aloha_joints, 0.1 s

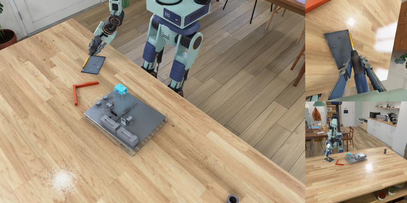R joints -6 49 -12 132 -132 29 -84, 432 -179 839, 29 -50 -81, 47 -67 58, 29. Torso joints 428. Base. Camera 1014 911 1765, -45 -48 -75, -72 69 0
[-0.099, 0.860, -0.216, 2.301, -2.300, 0.498, -1.457, 0.21, 0.428, 0.000, 0.000, 0.000]

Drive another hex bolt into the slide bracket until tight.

[-0.059, 0.887, -0.196, 2.295, -2.388, 0.533, -1.443, 0.00, 0.428, 0.000, 0.000, 0.000]
